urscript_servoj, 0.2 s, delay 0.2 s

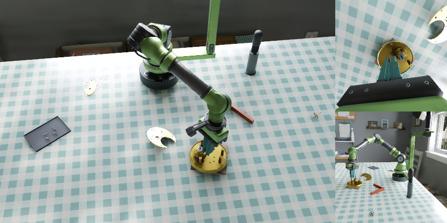R joints 22 50 61 91 -78 82 -94, 457 120 845, 6 -10 -99, -84 -54 0, 5. Camera 1229 -98 1974, -64 7 -76, 11 99 0
servoj([0.3844, 0.8813, 1.0723, 1.5934, -1.3556, 1.4363, -1.6388])
rq_move(242)

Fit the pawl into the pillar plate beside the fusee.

servoj([0.3833, 0.8734, 1.0750, 1.5931, -1.3524, 1.4398, -1.6389])
rq_move(231)
